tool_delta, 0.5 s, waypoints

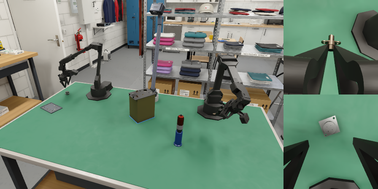R -644 656 1467, -1 100 1, 4 -1 100, 62. L 457 609 940, -32 78 54, 65 -24 72, 7. Camera 1507, 0 45 89, 100 0 0

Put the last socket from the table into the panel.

R500500500500500500500 L597454517483468548495
